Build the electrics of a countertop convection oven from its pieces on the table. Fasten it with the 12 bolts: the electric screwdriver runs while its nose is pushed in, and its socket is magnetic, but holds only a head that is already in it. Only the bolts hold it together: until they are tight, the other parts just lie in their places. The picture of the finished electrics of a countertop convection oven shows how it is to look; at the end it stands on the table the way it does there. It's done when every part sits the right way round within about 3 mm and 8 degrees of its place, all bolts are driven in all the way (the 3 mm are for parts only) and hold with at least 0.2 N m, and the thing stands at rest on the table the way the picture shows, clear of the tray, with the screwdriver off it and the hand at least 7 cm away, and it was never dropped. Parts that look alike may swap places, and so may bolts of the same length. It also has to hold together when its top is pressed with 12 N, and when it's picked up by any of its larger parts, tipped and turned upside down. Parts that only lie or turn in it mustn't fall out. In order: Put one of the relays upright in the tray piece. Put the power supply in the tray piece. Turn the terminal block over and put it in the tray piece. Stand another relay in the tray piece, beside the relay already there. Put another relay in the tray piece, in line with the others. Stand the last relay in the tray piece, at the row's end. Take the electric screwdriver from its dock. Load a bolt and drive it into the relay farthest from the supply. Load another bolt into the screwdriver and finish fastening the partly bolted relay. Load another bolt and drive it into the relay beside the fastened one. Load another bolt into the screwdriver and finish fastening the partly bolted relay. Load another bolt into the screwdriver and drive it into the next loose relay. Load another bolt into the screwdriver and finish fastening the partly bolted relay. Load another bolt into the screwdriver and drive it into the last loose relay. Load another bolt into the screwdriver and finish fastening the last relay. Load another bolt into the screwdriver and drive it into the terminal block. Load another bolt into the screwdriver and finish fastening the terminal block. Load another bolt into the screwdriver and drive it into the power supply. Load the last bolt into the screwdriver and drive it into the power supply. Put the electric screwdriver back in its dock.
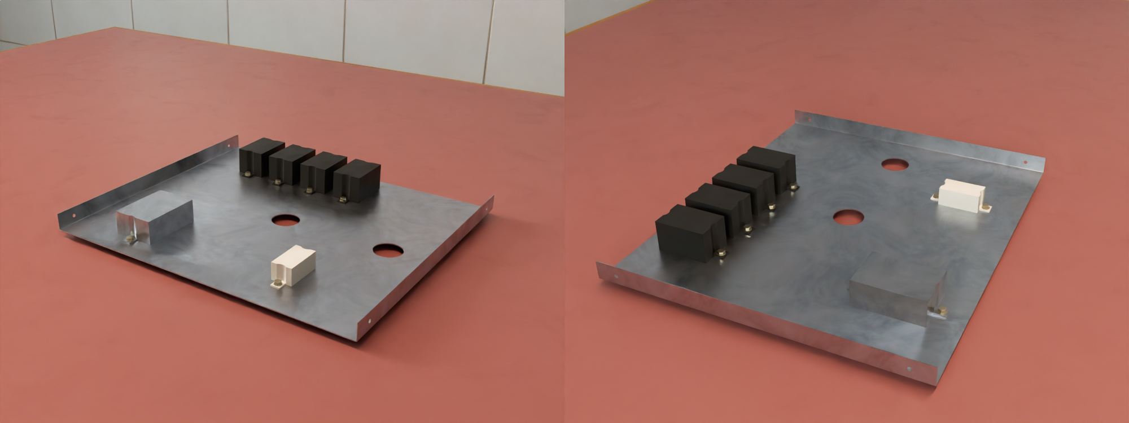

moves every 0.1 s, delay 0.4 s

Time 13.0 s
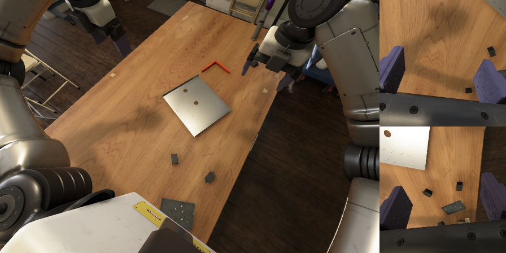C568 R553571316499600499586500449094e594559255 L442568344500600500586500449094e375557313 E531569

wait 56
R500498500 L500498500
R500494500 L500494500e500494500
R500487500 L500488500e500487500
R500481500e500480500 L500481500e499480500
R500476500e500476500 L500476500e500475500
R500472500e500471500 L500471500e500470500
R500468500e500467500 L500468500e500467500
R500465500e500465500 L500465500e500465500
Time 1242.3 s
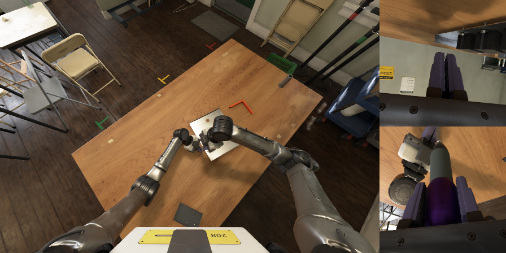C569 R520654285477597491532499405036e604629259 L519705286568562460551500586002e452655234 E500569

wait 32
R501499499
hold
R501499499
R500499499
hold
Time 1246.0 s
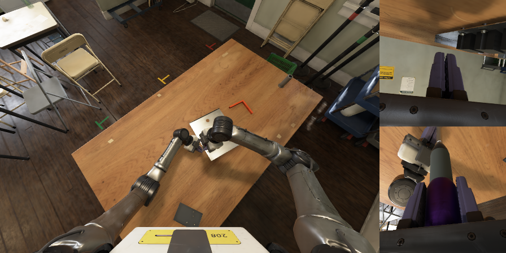C569 R520655284476597491532499405036e604629259 L519705286568562460551500586002e452655234 E500569

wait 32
R500500501
hold
hold
hold
hold
hold
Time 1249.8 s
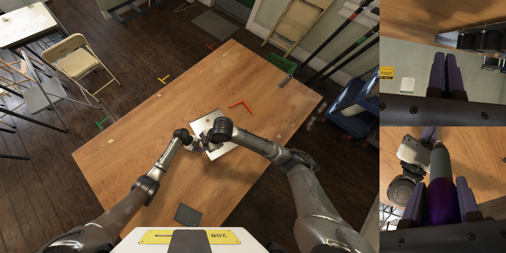C569 R520655284477597491532499405036e604629258 L519705286568562460551500586002e452655234 E500569

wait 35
R500500501
R500500501500499500500
R500500500500495500500
R501499499500489500500
R501499499500480500500
R501499499500473500500
R500499499500467499500 L500499501
R500499498500464499500
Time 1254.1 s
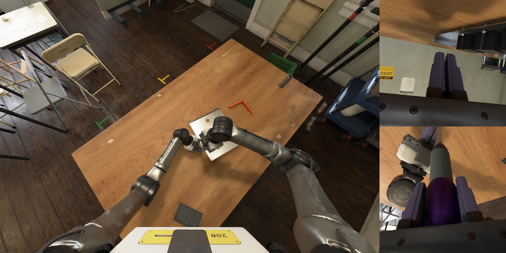C569 R520655284477597490537499407036e604629259 L519706286568562460551500586002e452655234 E500569

R502499499500462500500
R503499499500462500500e496487515
R503499499500462500500
R502498499500462500500
R502498500500462500500e494485516
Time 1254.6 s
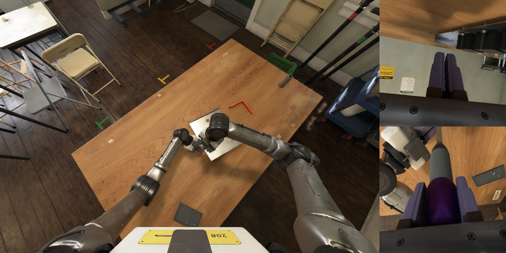C569 R520655284485597480580499440036e602624266 L519705286568562460551500586002e452655234 E500569

R502498500499463500500e495477521
R503498501499465500500
R503498500500469500500
R502499500499476500500
R501499500499483499500
